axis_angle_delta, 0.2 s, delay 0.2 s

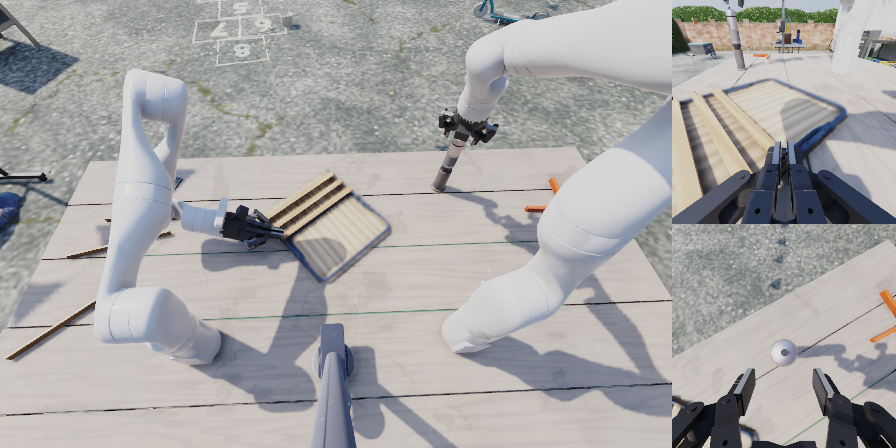R 512 -362 253, 36 -21 -91, -51 -86 0, 63. L 354 159 47, -5 -95 -32, -100 5 0, 6. Camera -92 -3 811, 52 -2 -85, -4 -100 0

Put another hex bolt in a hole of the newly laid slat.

left position: 0.0 0.0 -0.3; rotation: 0.45 -0.08 -0.89 0.1; gripper: 0.3
